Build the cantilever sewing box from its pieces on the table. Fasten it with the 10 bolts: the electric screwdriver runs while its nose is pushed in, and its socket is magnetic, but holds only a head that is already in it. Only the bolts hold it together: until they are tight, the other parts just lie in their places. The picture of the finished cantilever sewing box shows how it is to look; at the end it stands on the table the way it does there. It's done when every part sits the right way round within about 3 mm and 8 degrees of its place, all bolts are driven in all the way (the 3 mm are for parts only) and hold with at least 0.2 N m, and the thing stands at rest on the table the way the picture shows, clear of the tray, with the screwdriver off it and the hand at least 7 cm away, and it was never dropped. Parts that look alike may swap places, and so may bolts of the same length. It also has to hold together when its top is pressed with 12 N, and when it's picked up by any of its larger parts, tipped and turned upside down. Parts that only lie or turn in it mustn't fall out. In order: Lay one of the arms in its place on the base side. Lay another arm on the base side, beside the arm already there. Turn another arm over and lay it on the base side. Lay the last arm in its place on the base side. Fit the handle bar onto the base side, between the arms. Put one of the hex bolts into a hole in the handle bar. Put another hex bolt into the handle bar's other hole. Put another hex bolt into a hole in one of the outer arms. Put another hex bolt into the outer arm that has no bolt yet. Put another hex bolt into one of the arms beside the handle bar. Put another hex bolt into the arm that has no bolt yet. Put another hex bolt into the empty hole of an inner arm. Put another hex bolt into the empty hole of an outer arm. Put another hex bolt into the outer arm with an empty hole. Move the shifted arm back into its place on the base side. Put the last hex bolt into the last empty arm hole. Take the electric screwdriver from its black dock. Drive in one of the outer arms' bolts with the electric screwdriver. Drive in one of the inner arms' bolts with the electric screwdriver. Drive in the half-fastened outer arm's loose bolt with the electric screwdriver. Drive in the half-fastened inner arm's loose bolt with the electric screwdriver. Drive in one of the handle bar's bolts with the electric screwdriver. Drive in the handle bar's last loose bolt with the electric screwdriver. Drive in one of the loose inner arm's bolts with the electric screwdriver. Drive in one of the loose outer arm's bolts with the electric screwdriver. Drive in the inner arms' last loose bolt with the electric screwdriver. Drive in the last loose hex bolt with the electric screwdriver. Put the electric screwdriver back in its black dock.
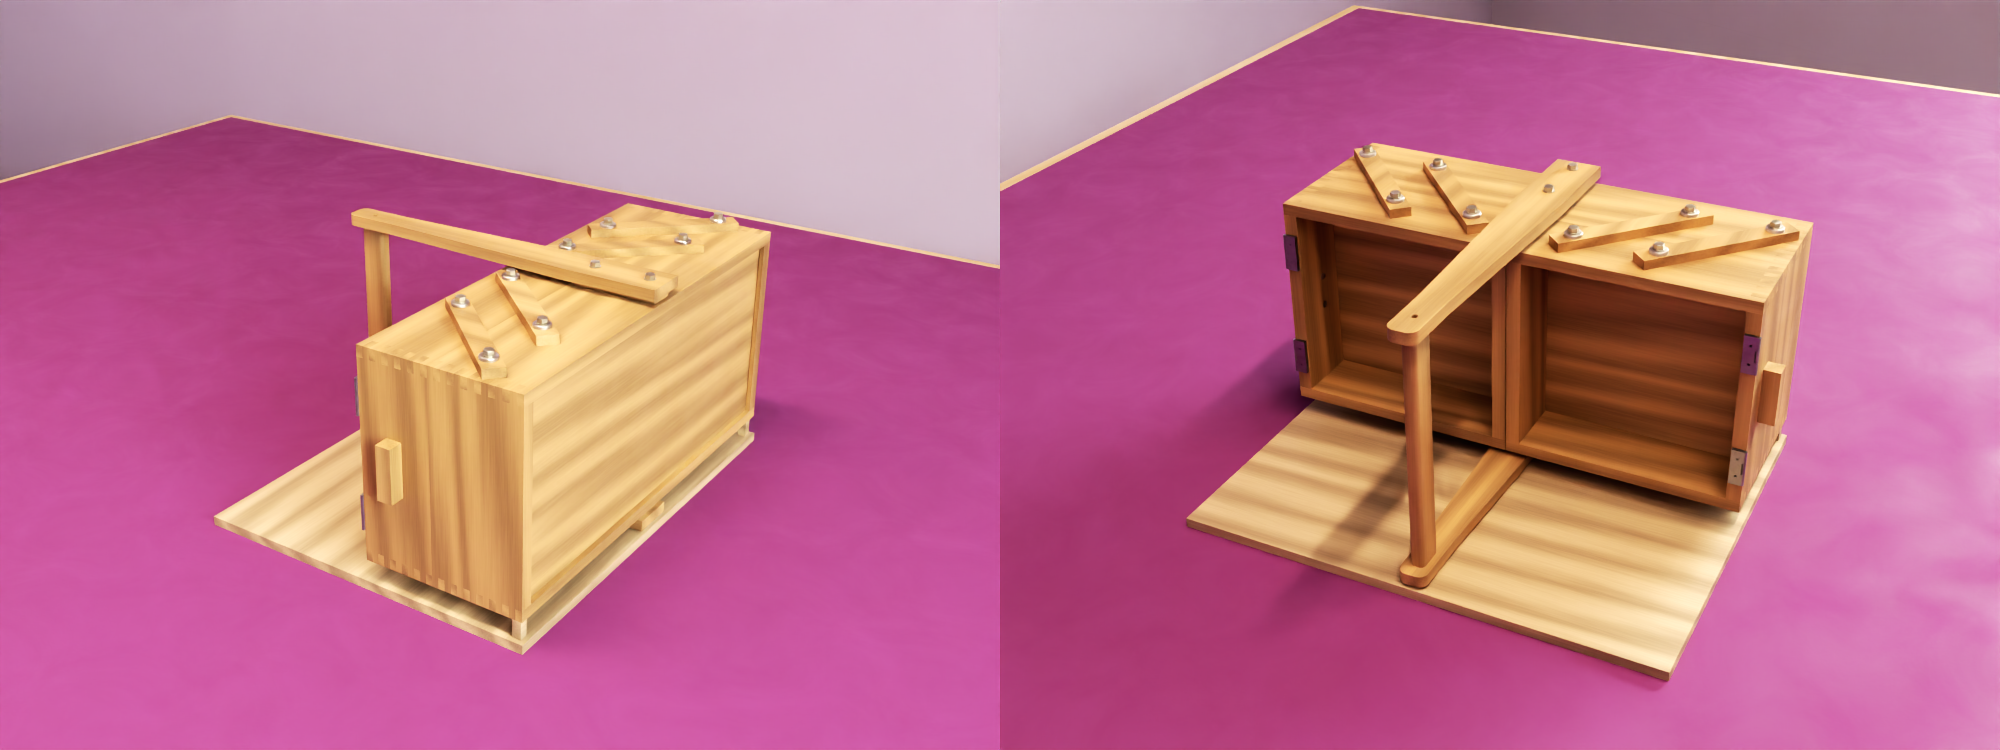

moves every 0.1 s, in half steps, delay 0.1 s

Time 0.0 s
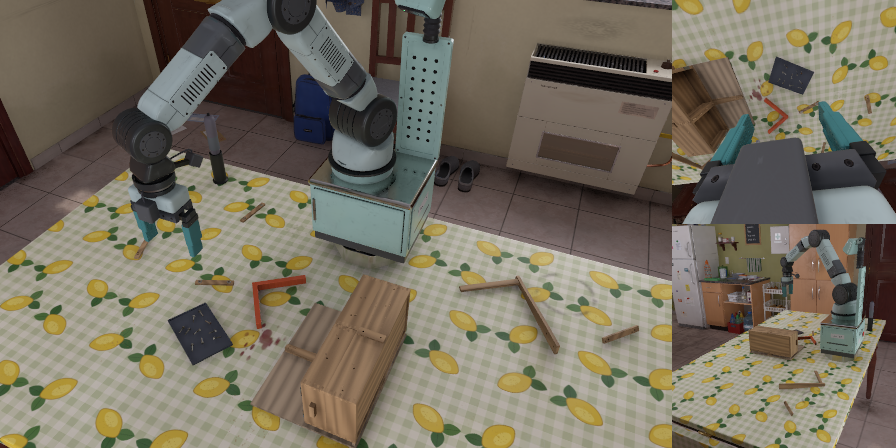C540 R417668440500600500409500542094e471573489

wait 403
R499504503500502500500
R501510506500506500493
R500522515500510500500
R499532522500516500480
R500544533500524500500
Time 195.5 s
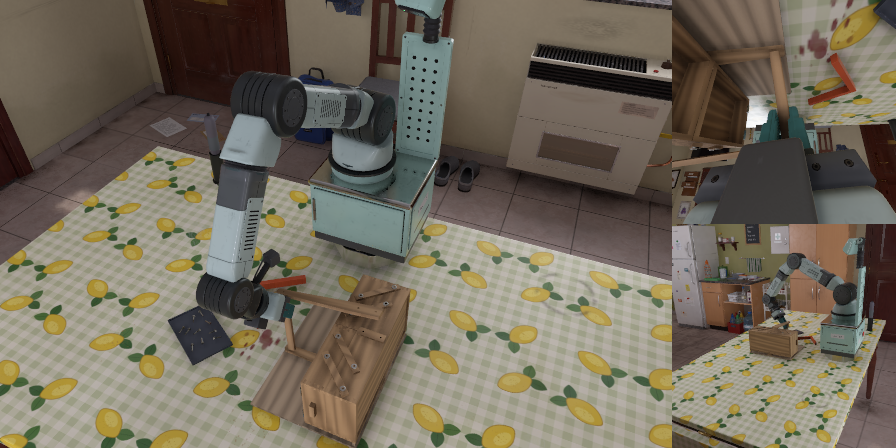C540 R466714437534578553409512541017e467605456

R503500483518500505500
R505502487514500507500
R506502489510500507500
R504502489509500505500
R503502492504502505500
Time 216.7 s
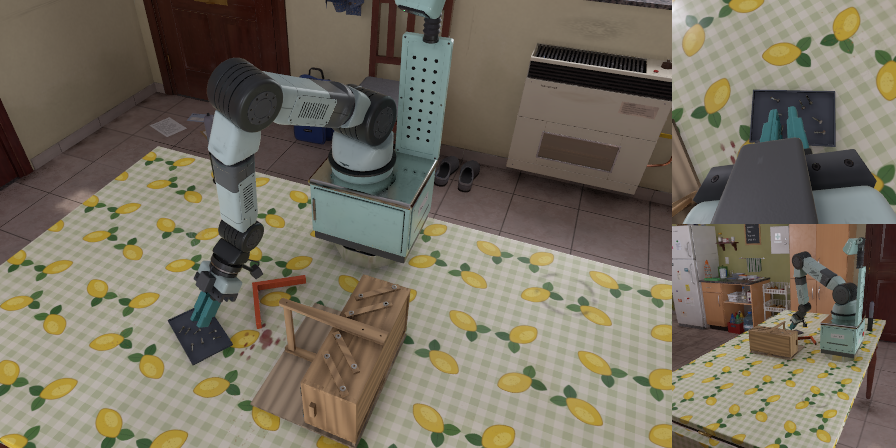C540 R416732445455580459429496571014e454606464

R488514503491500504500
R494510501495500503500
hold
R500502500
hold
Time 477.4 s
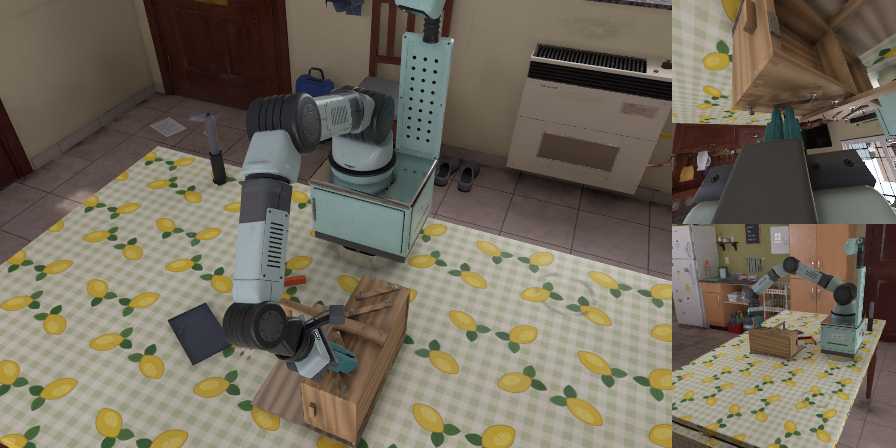C540 R499701395561575523465500594007e473611449

R500502500
R498504501
hold
R500502500
R502500499
hold
R500502500
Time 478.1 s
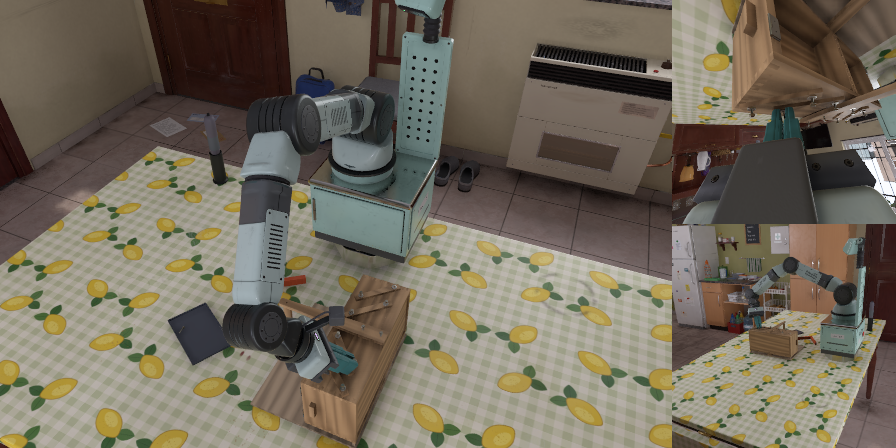C540 R499702395561575523465500594007e473612449

R498506501
hold
hold
R500504500
hold
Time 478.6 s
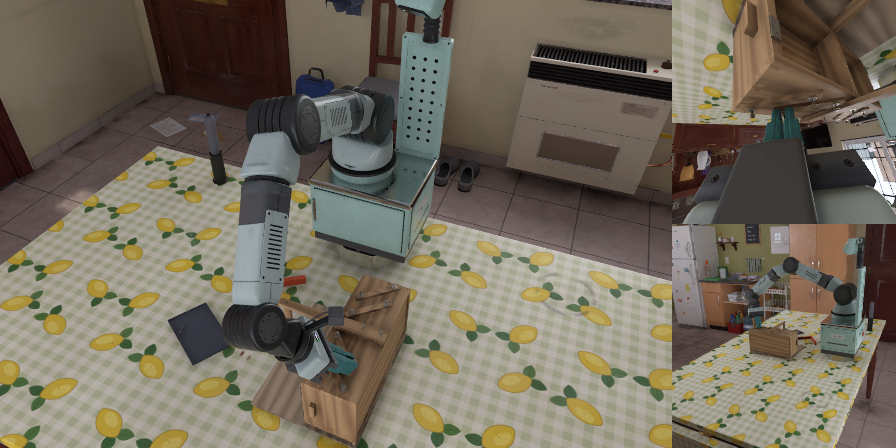C540 R499702395562575523465500594007e473612449

hold
hold
R501500502
R501496502
R500492500
R497488499
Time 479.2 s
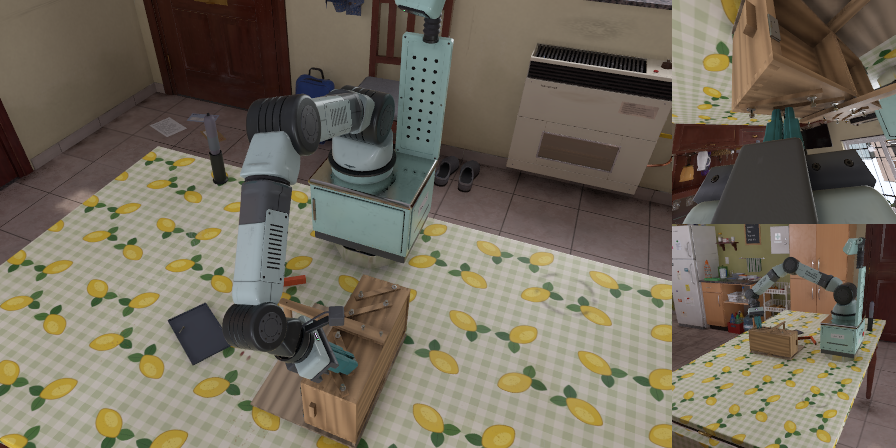C540 R499702395561575523465500594007e473612449

R495488498
R488490497
R481492493
R479492492
R480494494
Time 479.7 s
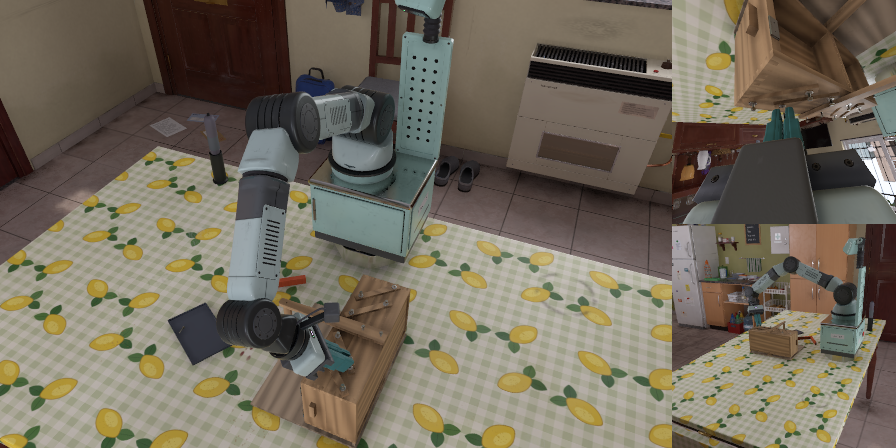C540 R496699395561575523465500594007e472611449

R487498495
R495500498
hold
hold
hold
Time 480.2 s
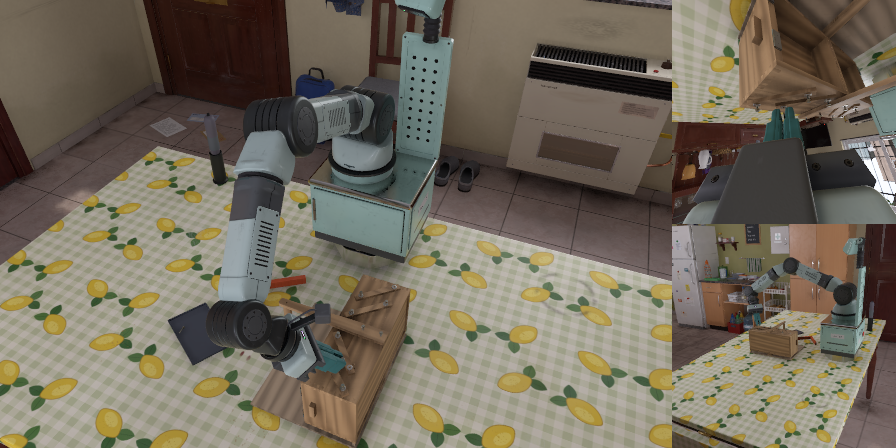C540 R494698394561575523465500594007e471613449

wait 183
R502498504498498501500
R504494509496494502500
R509490515495488504500
R514488520496482506500
R522486527494474507500
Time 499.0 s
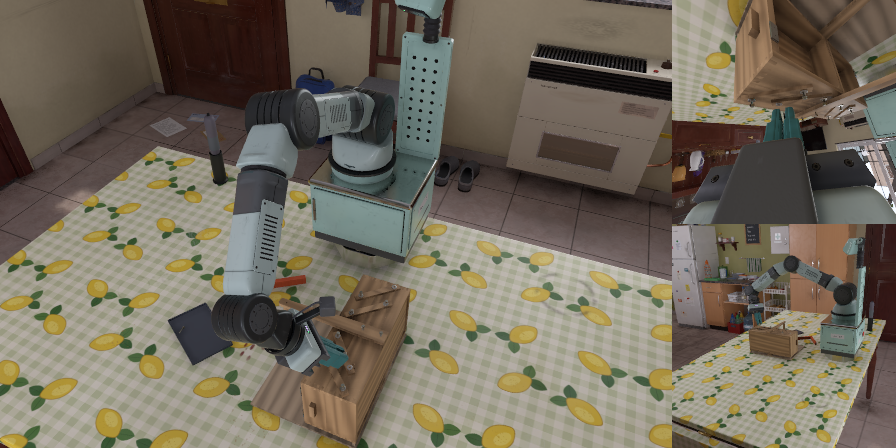C540 R495697396558577525459501591007e472610450

R525486535494468507500
R528486537494466507500
R528486540494464507500
R528490540494464507500
R526494541496464506500
